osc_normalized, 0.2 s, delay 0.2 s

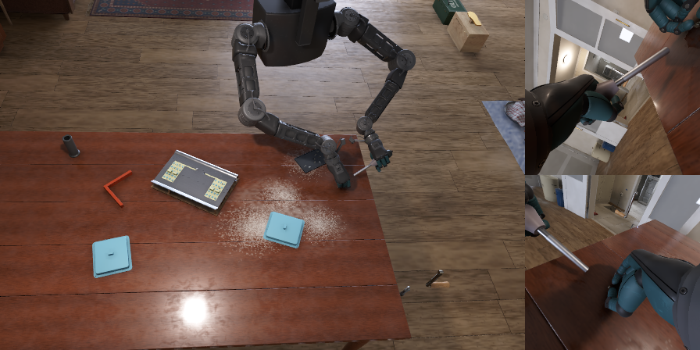R 600 43 -3, -2 27 -96, 100 7 0, 3, tips 17 34 106, 18 60 108, 7 44 69, -10 41 62. L 621 236 45, 60 34 -72, -80 33 -51, 0, tips 36 -63 103, 20 -35 71, 5 -34 71, -9 -30 65. Base. Camera 1374 -792 1419, -53 28 -80, 37 92 8

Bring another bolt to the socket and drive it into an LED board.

[-0.002, -0.006, 0.002, -0.035, -0.001, 0.000, 0.93, 0.000, 0.000, 0.000, 0.000, 0.000, 0.000, 0.000, 0.000, 0.007, 0.000, 0.000, 0.000, 0.004, -0.036, -0.015, -0.003, 0.003, 0.007, 1.00, 0.000, 0.000, 0.000, 0.000, 0.000, 0.000, 0.000, 0.000, 0.000, 0.000, 0.000, 0.000, 0.000, 0.000, 0.000]
